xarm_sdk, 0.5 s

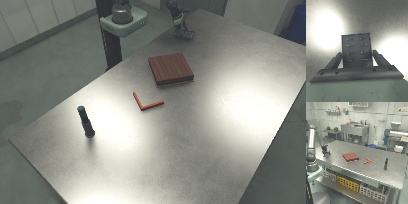R 490 184 39, 46 19 -87, 38 -92 0, 96. Base. Camera 1252 -1091 933, -42 51 -75, 77 64 0
arm.set_servo_cartesian([489.6, 183.9, 39.1, -179.8, -29.6, 22.4])
arm.set_gripper_position(740)
base.move(0.0, 0.0, 0.0)

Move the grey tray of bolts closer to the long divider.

arm.set_servo_cartesian([489.2, 183.4, 20.0, -180.3, -29.8, 22.7])
arm.set_gripper_position(702)
